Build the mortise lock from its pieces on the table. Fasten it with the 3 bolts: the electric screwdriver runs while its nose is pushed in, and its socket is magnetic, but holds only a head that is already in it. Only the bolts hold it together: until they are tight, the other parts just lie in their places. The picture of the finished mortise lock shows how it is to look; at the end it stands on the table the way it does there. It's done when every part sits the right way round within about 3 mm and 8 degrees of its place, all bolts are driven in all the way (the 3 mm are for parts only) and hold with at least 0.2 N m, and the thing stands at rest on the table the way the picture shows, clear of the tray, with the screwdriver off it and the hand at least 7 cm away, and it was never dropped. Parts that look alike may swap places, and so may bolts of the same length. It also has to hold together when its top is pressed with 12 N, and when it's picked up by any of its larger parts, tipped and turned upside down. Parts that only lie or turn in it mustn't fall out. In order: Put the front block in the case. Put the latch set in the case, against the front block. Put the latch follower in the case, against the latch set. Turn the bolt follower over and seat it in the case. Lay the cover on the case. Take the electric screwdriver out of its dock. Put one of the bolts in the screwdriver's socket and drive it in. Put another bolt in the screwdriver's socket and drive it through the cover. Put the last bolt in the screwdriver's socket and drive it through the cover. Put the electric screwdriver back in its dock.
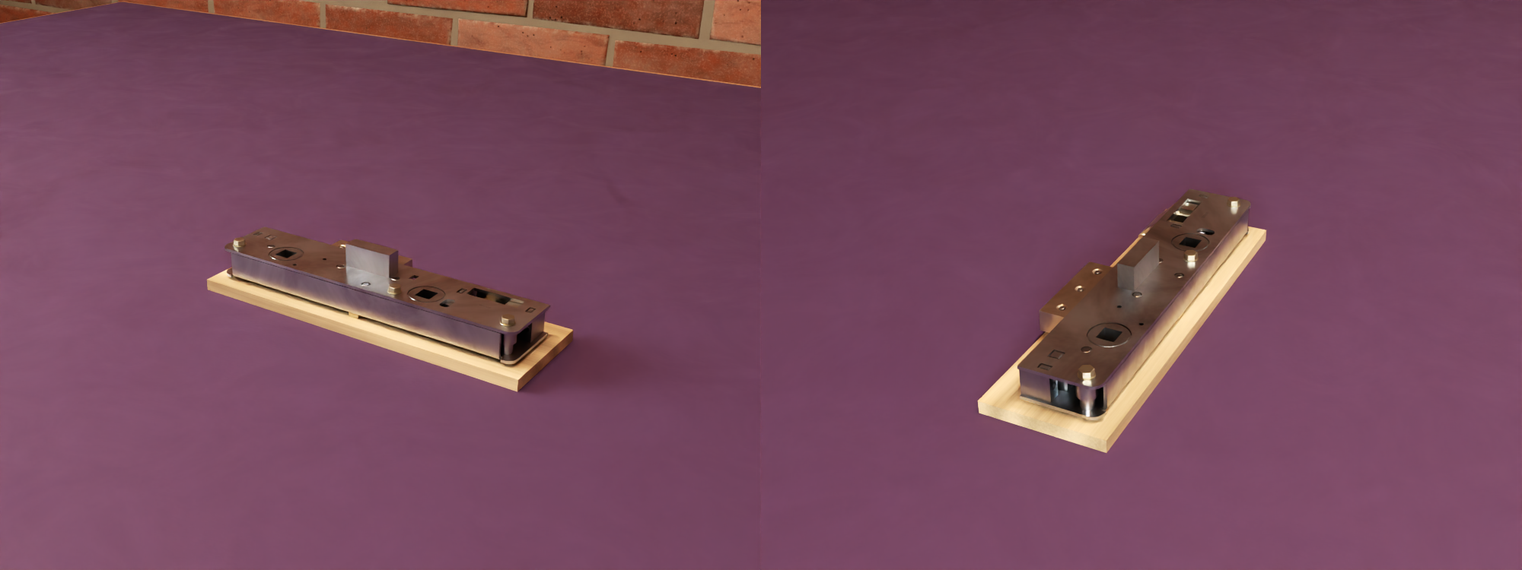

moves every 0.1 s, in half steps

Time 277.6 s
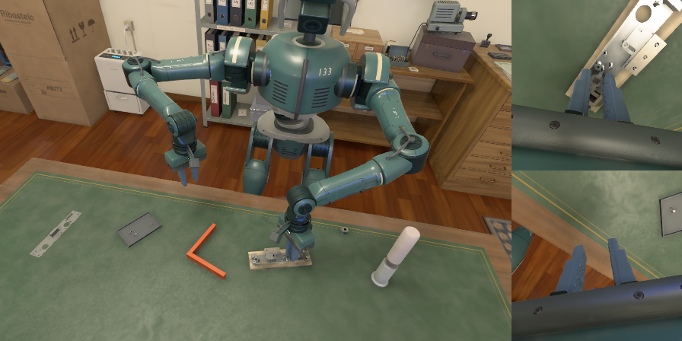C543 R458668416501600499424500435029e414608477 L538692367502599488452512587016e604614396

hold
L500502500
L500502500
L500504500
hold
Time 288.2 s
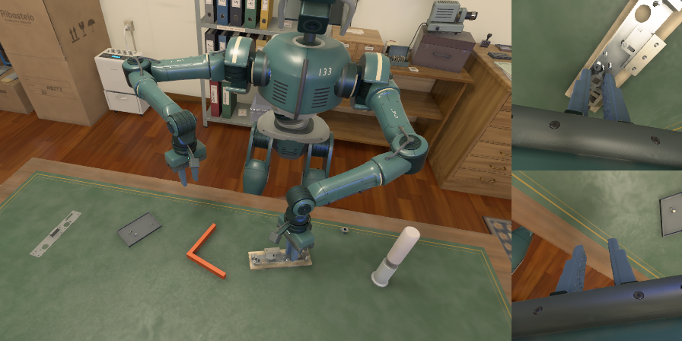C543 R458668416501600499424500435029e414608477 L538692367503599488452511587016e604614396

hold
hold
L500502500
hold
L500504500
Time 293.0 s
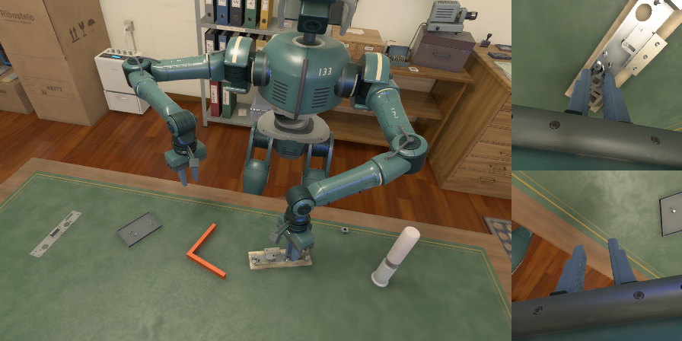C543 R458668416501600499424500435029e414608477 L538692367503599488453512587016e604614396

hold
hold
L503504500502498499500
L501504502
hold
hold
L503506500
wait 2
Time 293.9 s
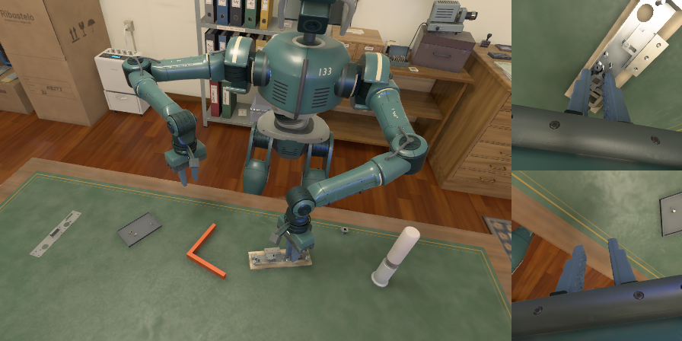C543 R458668416501600499424500435029e414608477 L538693367503599488452512587016e604614396

hold
hold
hold
hold
hold
hold
hold
hold
hold
hold
hold
hold
hold
hold
hold
hold
hold
hold
hold
hold
hold
hold
hold
hold
hold
hold
hold
hold
hold
hold
hold
hold
L503506500500500500515
L503506500500500500507
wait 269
L501500502
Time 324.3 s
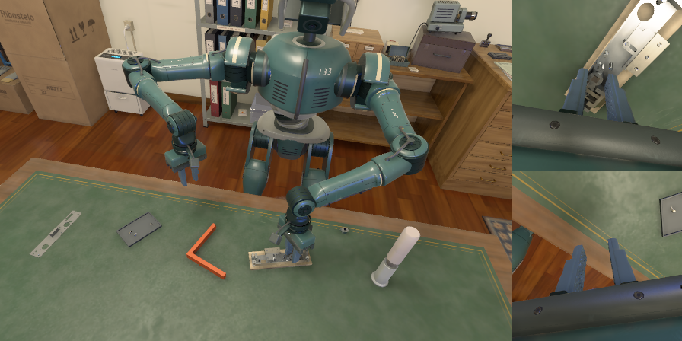C543 R458668416501600499424500435029e414608477 L538693367503599488452512587023e604614396

L501492502
L500478503
L500464503
L513454511500498500533
L539448526503496500500
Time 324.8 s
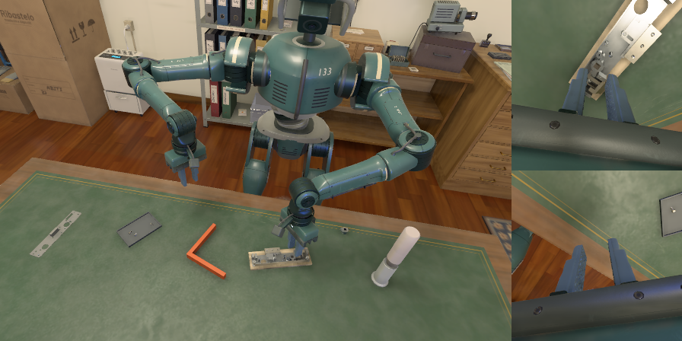C543 R458668416501600499424500435029e414608477 L540685369503599488451512586028e607611395

L564454543504494502500
L582474554506492501500
L590492558507490502500
L591504560507488502500
L593512558507488502500
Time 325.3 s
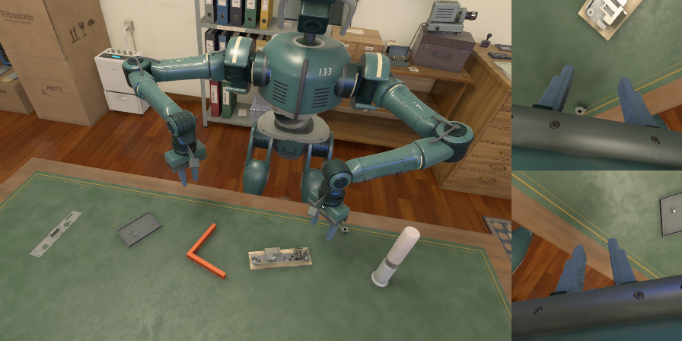C543 R458668416501600499424500435029e414608477 L562680383501600493444507582056e630606400

L591518557507490502500
L592522554507490502500
L590522555507490500500e582502554
L582522551507492500500
L566518539506494501500
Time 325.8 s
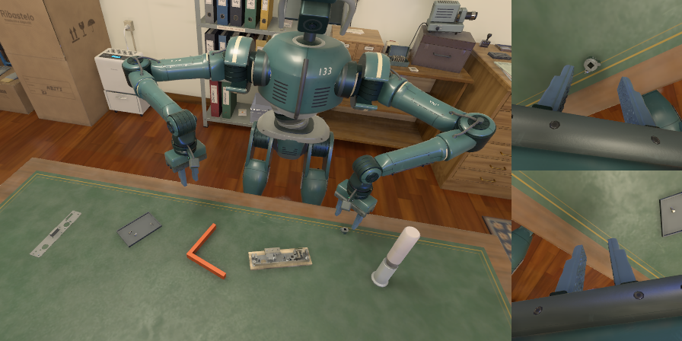C543 R458668416501600499424500435029e414608477 L585686397500600498437501578056e653608414

L542514524503496500500
L520506510
hold
hold
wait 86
L500500500500500500471
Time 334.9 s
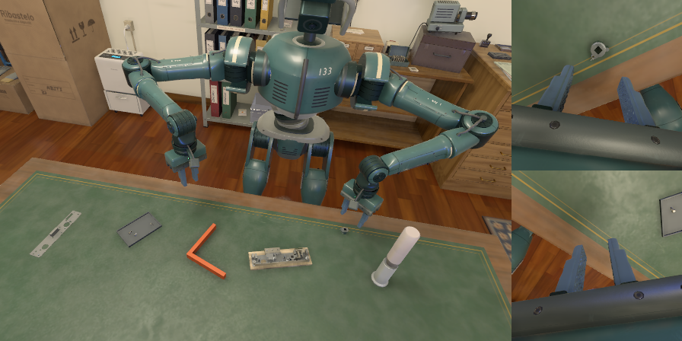C543 R458668416501600499424500435029e414608477 L589687399500600499436501577056e658608418

L496502498500510500500
L495504496500522500500
L494506492500538500500
L493508490500550500500
L492508489500556500500e485494486
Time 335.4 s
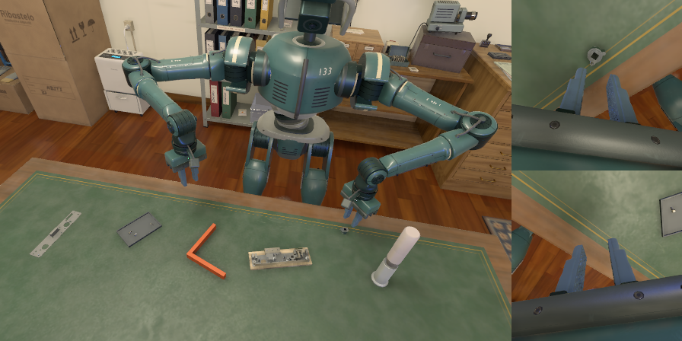C543 R458668416501600499424500435029e414608477 L588688398500600499458501591027e656609417

L491508487500558500500
L491506487500558500500
L490506490500556500500
L491506492500546500500
L494504492500534500500
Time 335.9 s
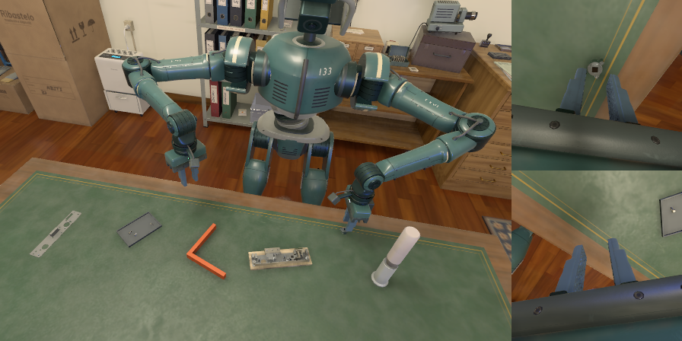C543 R458668416501600499424500435029e414608477 L585690395500600499506501600027e653608414

L496502495500520500500
hold
hold
hold
hold
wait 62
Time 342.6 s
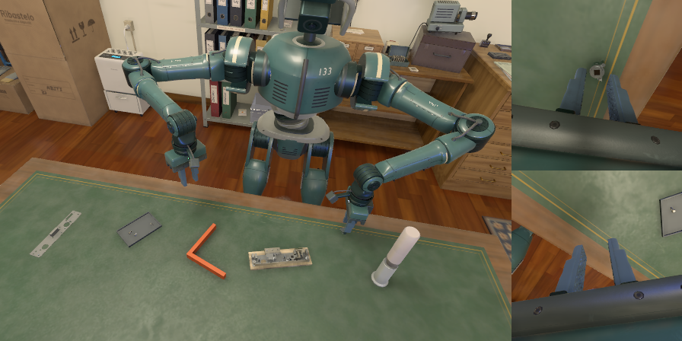C543 R458668416501600499424500435029e414608477 L585690394499600499515501599027e652608413

L500506500
L500512500
L500518500
L501522502
L501522502502500499500
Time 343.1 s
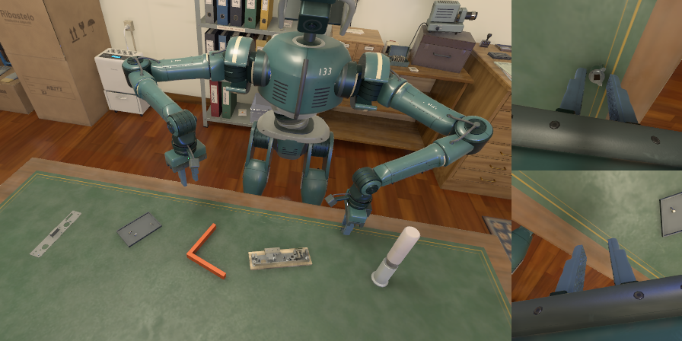C543 R458668416501600499424500435029e414608477 L585694395500600500515500599027e652610413

L500514500
L497508500
hold
L500504500
hold
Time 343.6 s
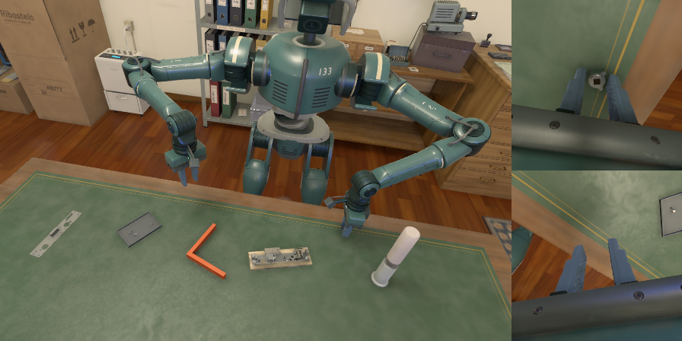C543 R458668416501600499424500435029e414608477 L585696394500600500515500599027e651611412

hold
L500500500500500500473
hold
hold
hold
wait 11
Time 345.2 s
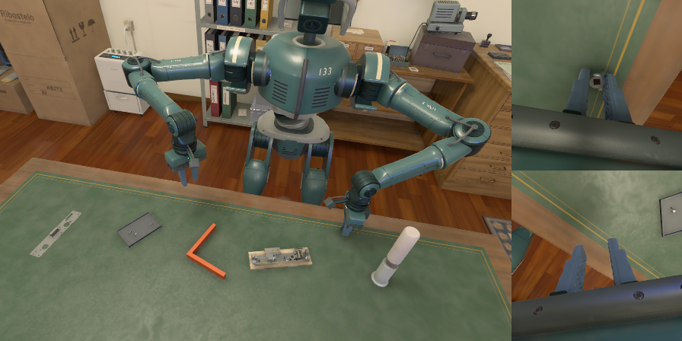C543 R458668416501600499424500435029e414608477 L585696394500600500515500599019e651611412

R502500499500502500503 L500498500
R508494497499510496500 L501492502
R514488495500518490495 L501484502
R523482491498530484500 L496468501501500504500
R531478487499540478500 L490452500502502509500e513476508
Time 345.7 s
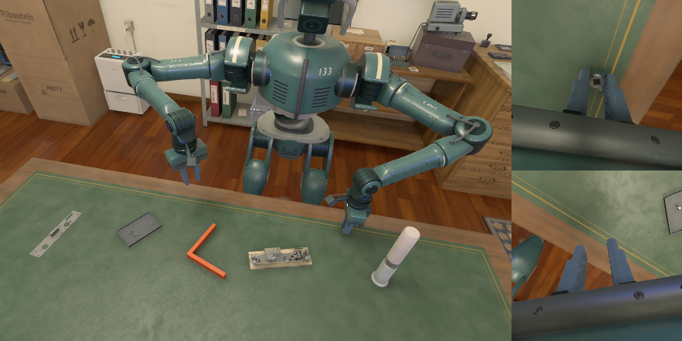C543 R461666415507600498416505446027e414608477 L584693395499600500515500599019e652609413

R536476488502544476500e500498500 L477444499503504520500
R538474487502544476500 L468446501505504531500e528486524
R539472486505544476500e500490497 L462452498506504535500
R538476487507542475500 L461464501507506537500
R537474486508542474500 L459464498506506538500
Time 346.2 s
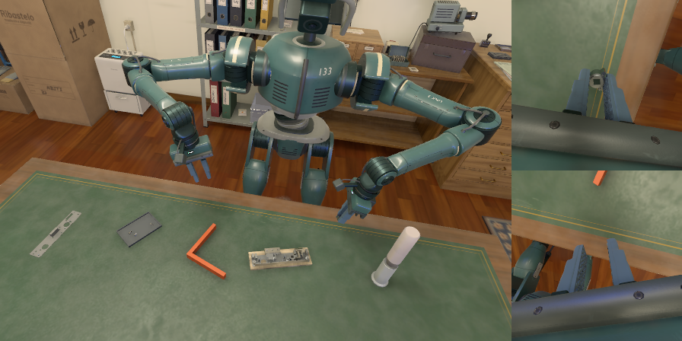C543 R471659412528596495405527483027e414607477 L576679395473596505519500598019e658605418

R537476486511542475500 L461470501504506536500
R538474484511542475500 L460468500503506538500
R538474484514540475500 L460468500503506538500
R538474487515540474500 L461468501504504539500
R538474487517538473500 L463470500503504538500
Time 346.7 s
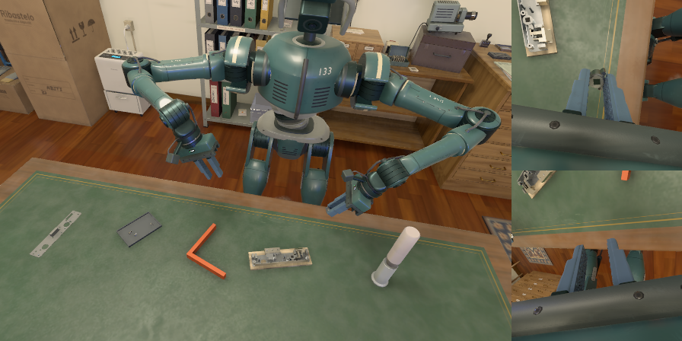C543 R480652408547588491415548522027e414608475 L566671395443582510523504597019e662608423

R538476487518538474500 L463470500503504538500
R538476484520536473500 L461470501503504538500
R539474486521536472500 L464470502503504538500
R539472486523536473500 L466470500503504538500
R541472485524534472500 L466470500501504539500
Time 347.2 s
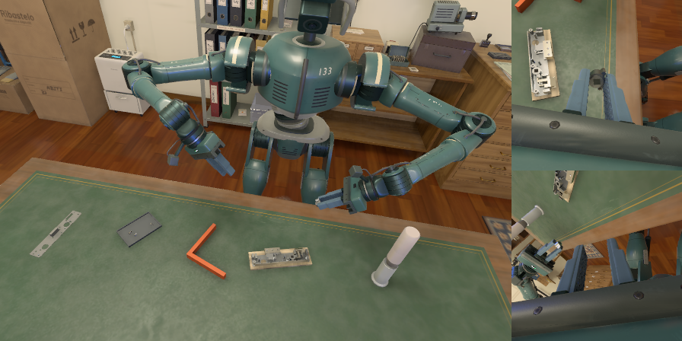C543 R491646404564576488442558558027e415609473 L556663395420558515525510596019e663614425

R543474484526532471500e504498485 L466472500500502537500
R543478484526530471500 L466474500500502537500
R544476485529530471500 L466474500501502539500
R545476484530528470500 L464472499501502539500
R547476486530526470500 L464472499500502537500
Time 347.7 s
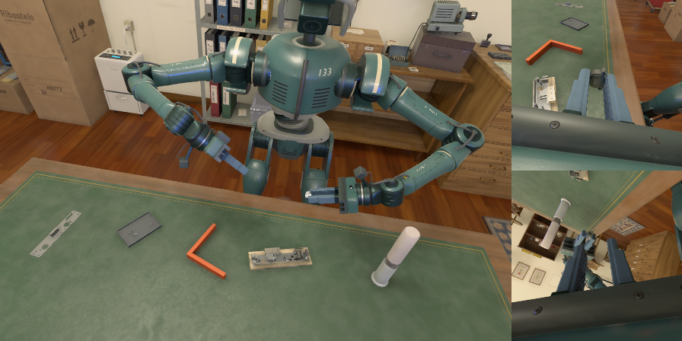C543 R502639400578560486477550583027e416609469 L547656395405527517522517596019e661625425

R549480486531524472500 L467472499500502537500
R554482485531524472500 L467472499501500539500
R558488485530520473500 L469474498501500539500e472552503
R561494485525516477500 L470474500500500537500
R551502488517510485500 L472474499500500537500
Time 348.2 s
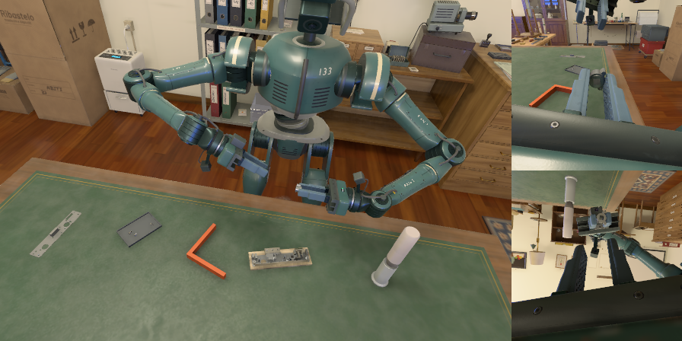C543 R517635396588544484504528596027e419612461 L538648395402493518516523596019e654639426

R537508493 L472474499501498539500
R525506497 L472474499501498539500
R516506498500500500500 L473474500502498536500
R507502500 L478478501501498529500
L486486501501498522500
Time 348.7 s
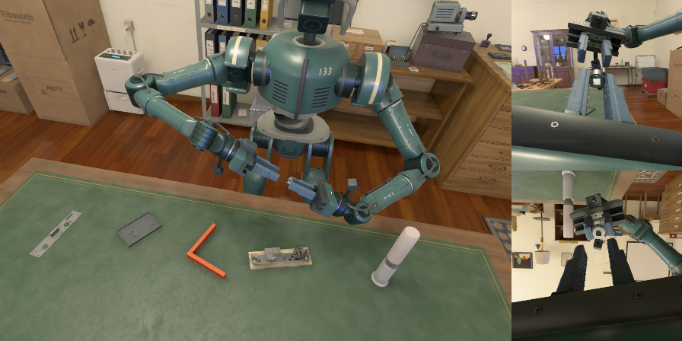C543 R523637395589542484507524597027e421613457 L532642394409462516506526596019e643653428

L493494500499498513500
hold
hold
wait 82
R503502500
R507504500
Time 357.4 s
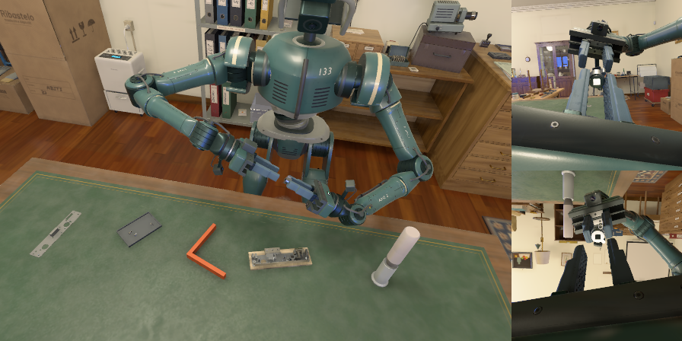C543 R523637395589542483507524597027e421613457 L531641394411457515504526596019e640656429

R513508498502500499500
R519510499
R520510497
R522510499503500500500
R519508499
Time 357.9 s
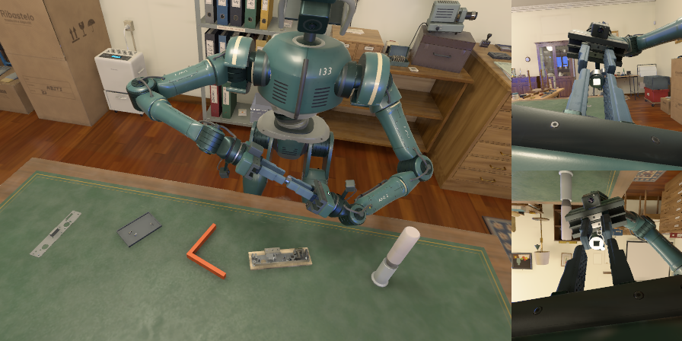C543 R528639395589542484506523597027e423614454 L531641394411457515504526596019e640656429

R512506499
R507504500
hold
hold
R500502500
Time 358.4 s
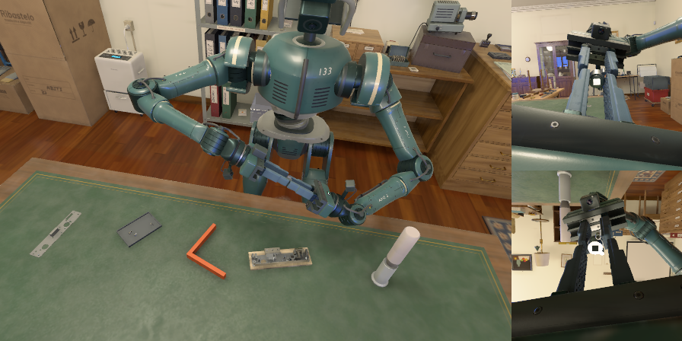C543 R530640395589542484506522597027e424614452 L531641394411457515504526596019e640656429

hold
hold
R500500500500500500473
hold
hold
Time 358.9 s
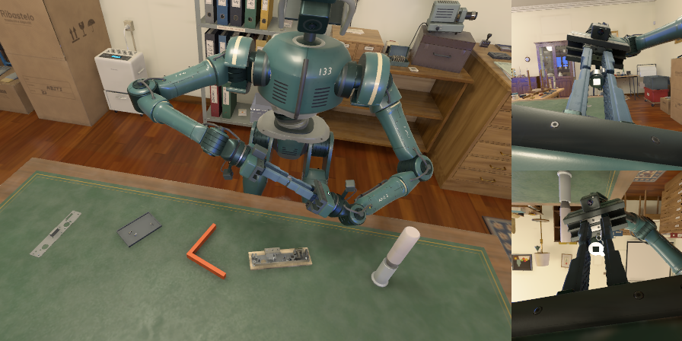C543 R530640395589542484507522597017e424614452 L531641394411457516504527596019e640656429

hold
hold
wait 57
L499500498500500500514
L499500498500500500507
L500500500
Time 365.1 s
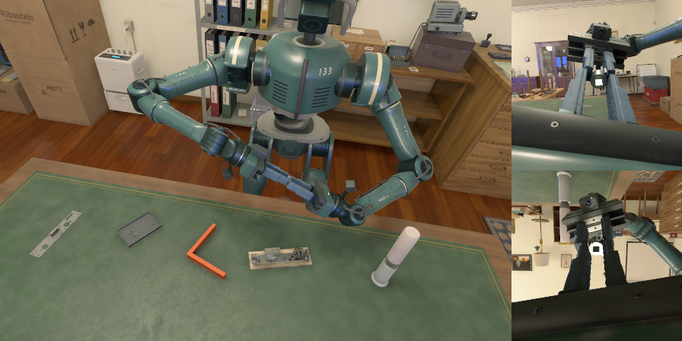C543 R530640395589542485506522597016e424614452 L531641394411457516504527596026e640656429

hold
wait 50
R500498500 L503500500
R496496501 L507504500
R488494501 L518508497
R481492501 L532516494502500496500
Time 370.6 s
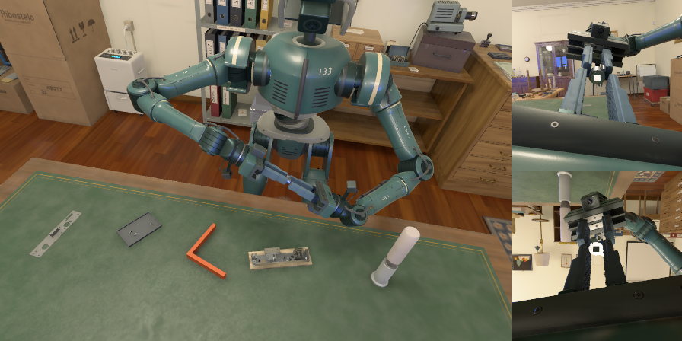C543 R529640395589542484507522597016e424614453 L532642394411457516504526596026e641656430

R476490501501500502500 L547522490503502490500e538474504
R468494496500500507500 L558526492505504476500
R461500491499498516500 L562528494510506466500
R467510485499498523500 L558526497512504462500
R477520479500496527500 L550526498510504460500
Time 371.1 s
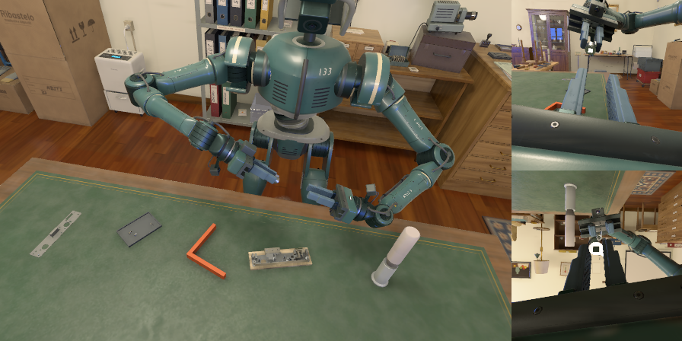C543 R521639393585551485504523597016e422611455 L547648392404477516512518598026e655644431

R487526475499496528500 L545522497510504460500
R491530474499496528500 L543520498510502460500
R492532476499496528500 L542518499512500459500
R494532475500496527500 L542518499512498459500
R495532474500496527500 L542518499512498462500
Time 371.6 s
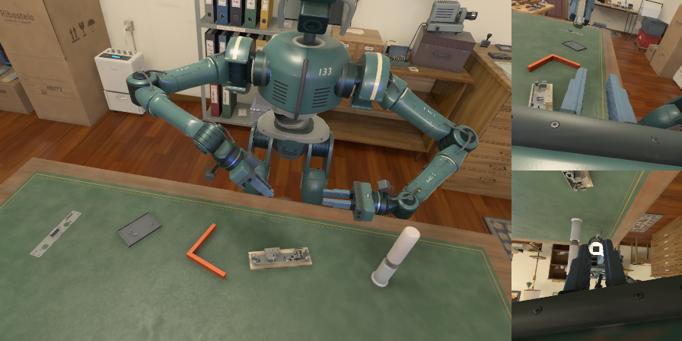C543 R518647387570570488494523597016e427606447 L558654392402512516517502599026e665628433

R498532474500496527500 L542518499512498462500
R498532474500496527500 L542518499510496460500
R498532474500494527500 L542518499510494460500
R498534474500494527500 L542516499510492460500
R499536476500494527500 L542516499510492460500
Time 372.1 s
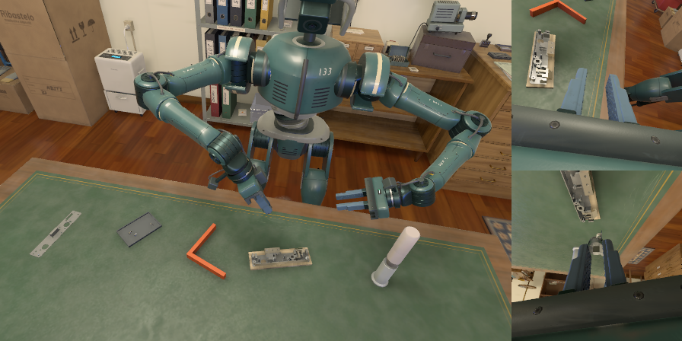C543 R518656380551586491484520597016e436602437 L569659392411544515510487599026e669618436

R501536474500494527500 L542514499510492460500
R501538474500494527500 L543514498509490461500
R501538474502494526500 L543514498508488460500
R499540476502494526500 L542516499508488460500
R500542473503494528500 L542514499506486461500
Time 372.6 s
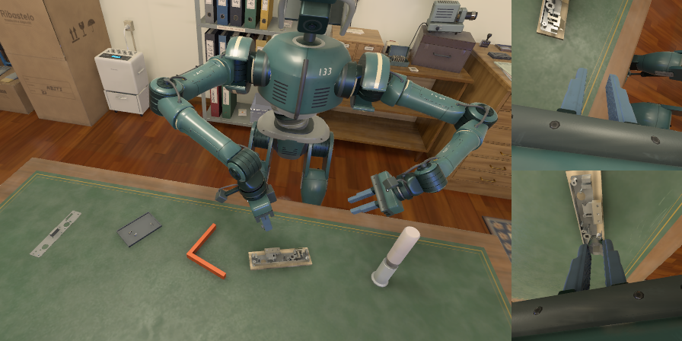C543 R518666373529595495474513596016e448600427 L580662391431572512494479598026e671612437

R500546473503494528500 L542512499506486461500
R503550473503494528500 L542512499504486462500
R503554473502494526500 L542510499503484460500
R502556476502494523500 L542510499502484462500e497486492
R501556482501496519500 L543508498502484462500
